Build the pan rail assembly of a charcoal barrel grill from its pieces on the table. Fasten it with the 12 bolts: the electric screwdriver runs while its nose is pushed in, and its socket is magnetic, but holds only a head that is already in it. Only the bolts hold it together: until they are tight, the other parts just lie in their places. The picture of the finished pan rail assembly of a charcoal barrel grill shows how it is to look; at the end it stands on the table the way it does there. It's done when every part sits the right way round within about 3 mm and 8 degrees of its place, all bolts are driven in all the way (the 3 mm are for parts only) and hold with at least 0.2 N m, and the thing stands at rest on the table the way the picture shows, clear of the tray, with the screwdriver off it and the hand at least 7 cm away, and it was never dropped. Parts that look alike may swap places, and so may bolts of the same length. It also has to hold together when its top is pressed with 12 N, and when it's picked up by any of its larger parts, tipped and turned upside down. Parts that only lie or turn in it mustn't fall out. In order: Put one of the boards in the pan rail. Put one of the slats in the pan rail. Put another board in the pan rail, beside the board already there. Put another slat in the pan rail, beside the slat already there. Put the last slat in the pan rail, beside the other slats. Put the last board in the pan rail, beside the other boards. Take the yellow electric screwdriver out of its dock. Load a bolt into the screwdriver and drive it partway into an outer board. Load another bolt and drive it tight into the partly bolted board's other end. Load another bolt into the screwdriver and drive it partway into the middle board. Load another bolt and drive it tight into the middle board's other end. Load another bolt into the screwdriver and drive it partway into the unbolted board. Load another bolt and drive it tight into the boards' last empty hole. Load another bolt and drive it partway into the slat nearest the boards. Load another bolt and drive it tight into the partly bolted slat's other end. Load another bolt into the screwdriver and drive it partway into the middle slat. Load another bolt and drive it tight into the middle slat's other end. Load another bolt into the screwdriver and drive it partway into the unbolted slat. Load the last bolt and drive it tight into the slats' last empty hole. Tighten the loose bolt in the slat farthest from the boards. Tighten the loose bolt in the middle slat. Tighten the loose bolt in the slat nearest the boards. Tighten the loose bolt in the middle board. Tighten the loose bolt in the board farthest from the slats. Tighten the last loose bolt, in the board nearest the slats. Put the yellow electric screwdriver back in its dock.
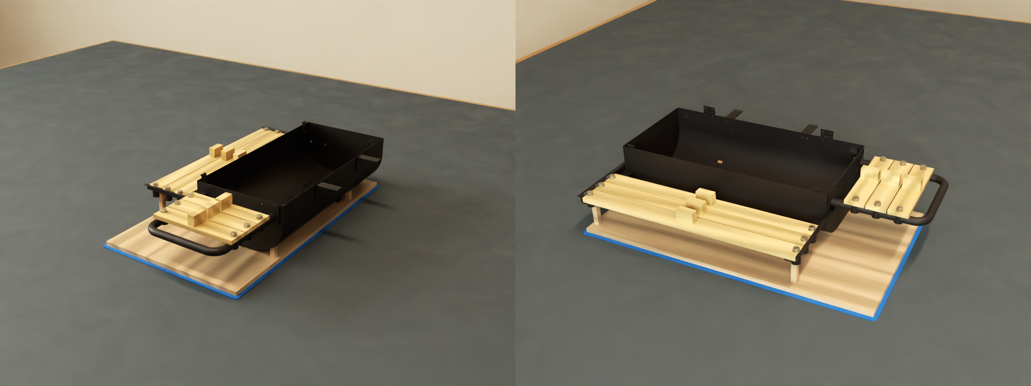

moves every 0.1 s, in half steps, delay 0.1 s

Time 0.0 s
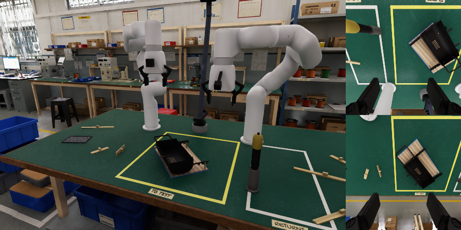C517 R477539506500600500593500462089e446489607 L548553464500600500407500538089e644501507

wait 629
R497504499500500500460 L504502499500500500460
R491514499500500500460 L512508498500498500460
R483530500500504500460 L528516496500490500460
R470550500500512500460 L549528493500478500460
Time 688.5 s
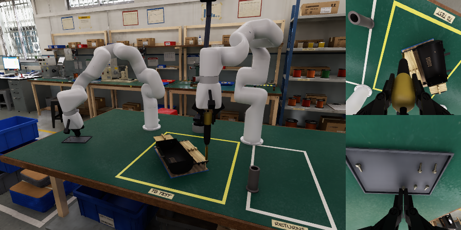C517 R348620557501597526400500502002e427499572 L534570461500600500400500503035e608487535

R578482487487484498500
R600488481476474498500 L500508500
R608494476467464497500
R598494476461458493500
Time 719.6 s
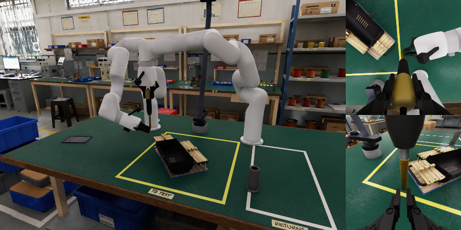C517 R459609536591542494494500400012e443492578 L464558536500600499409500542035e569501525

R448492504 L522476486500496500500
R428492507500502500497 L543482472500488500500
R412492508 L564492458500476500500
R401496508501508508500 L579500446500466500500
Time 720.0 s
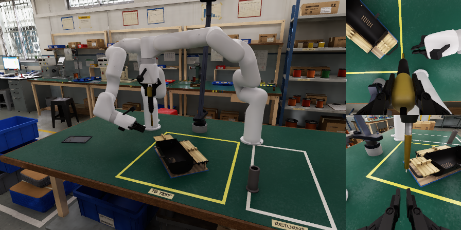C517 R445607538590542493492500400010e439493576 L472555531500600499406500534035e578496526

R405502507502520518500 L583506441502464499500
R410508504506534530500 L585508442502464499500
R420510501508540535500 L579504448500468500500
R430510500512544538500 L565502462500476500500
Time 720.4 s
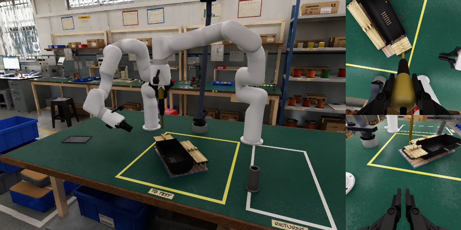C517 R427608538579558478473501404008e440491582 L488556520499600500401499510035e595489531

R434510505516546539500 L548504468500486500500
R434510506519548540500 L532510476499494498500
R434508505522546537500 L514510491499498498500
R432508505525546536500 L506508498
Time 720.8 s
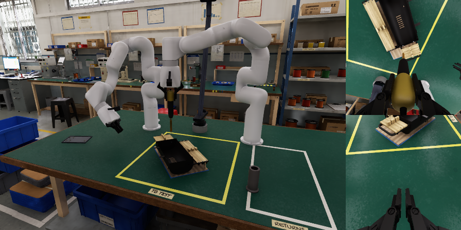C517 R414610539555576466446501416008e450488595 L495558515500600500400500504035e600488534

R436508504527544533500 L500502500
R434508506530546532500
R435506508532546529500
R433508509535546526500
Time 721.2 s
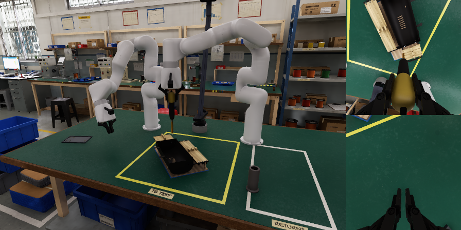C517 R398612541523593472420502440008e455487599 L496559515500600500400500503035e600488534

R435508508536546523500
R435508508537546521500
R433506509538546518500
R434506506541546513500
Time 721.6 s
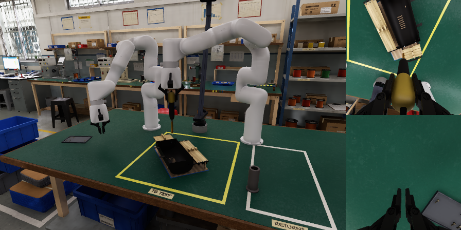C517 R385613544504600492405501470008e451488593 L496559515500600500400500503035e600488534

R436504506541544509500
R432506507541544507500
R431506510536538504500
R435508508526528501500
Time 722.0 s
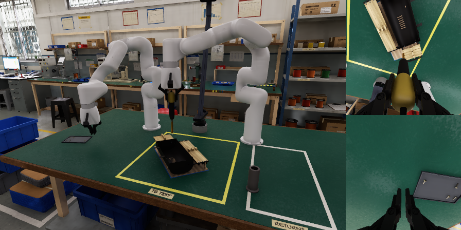C517 R371614545501598519400501500008e440491582 L496559515500600500400500503035e600488534

R443510508515516499500
R462516507508506499500
R482514504
R496512499
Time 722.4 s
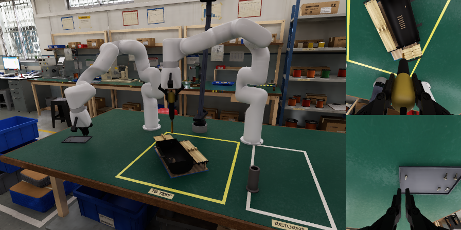C517 R363617546503596526400501507008e433495576 L496559515500600500400500503035e600488534

hold
hold
hold
hold
hold
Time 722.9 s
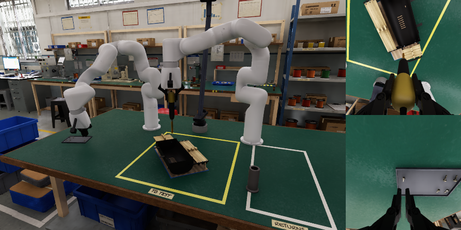C517 R363618546502596526400501507008e433495576 L496559515500600500400500503035e600488534

hold
hold
hold
hold
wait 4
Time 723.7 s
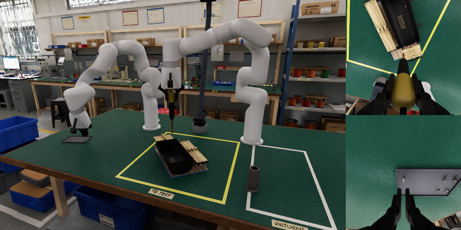C517 R363618546502597526400501507008e433495576 L496559515500600500400500503035e600488534

hold
hold
hold
hold
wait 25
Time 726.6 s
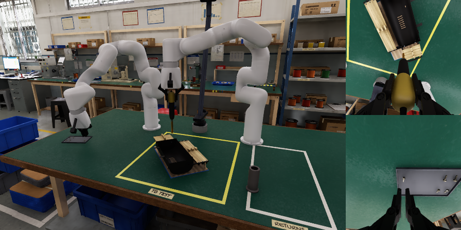C517 R363618546502596526400501507008e433495576 L496559515500600500400500503035e600488534

hold
hold
hold
hold
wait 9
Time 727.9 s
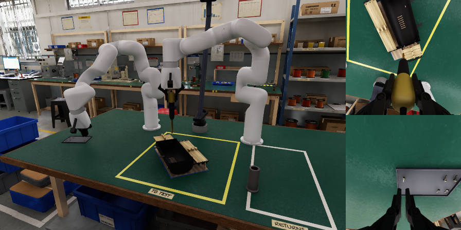C517 R363618546502596526400501507008e433495576 L496559515500600500400500503035e600488534

hold
hold
hold
hold
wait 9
